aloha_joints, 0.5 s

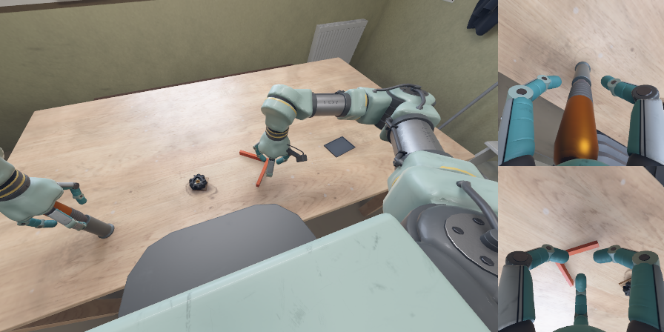R joints 76 49 -82 126 -137 113 129, 396 -206 868, 0 0 -100, 0 100 0, 40, tips 0 -28 133, 25 14 133, -24 14 133. L joints 105 69 -112 121 -122 99 -1, 397 366 901, 0 5 -100, 93 -37 -2, 69, tips 0 43 146, 37 -21 146, -37 -21 146. Torso joints 332. Base. Camera 93 -23 1356, 54 -19 -82, -33 -94 0
[1.834, 1.197, -1.963, 2.105, -2.126, 1.723, -0.015, 0.48, 0.000, 0.043, 0.146, 0.037, -0.021, 0.146, -0.037, -0.021, 0.146, 1.322, 0.848, -1.432, 2.198, -2.391, 1.980, 2.253, 0.28, 0.000, -0.028, 0.133, 0.025, 0.014, 0.133, -0.024, 0.014, 0.133, 0.332, 0.000, 0.000, 0.000]

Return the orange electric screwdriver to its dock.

[1.944, 1.199, -1.934, 2.100, -2.086, 1.852, -0.092, 0.49, 0.000, 0.043, 0.146, 0.037, -0.021, 0.147, -0.037, -0.021, 0.146, 1.322, 0.848, -1.432, 2.199, -2.391, 1.980, 2.254, 0.28, 0.000, -0.028, 0.133, 0.025, 0.014, 0.133, -0.024, 0.014, 0.133, 0.332, 0.000, 0.000, 0.000]
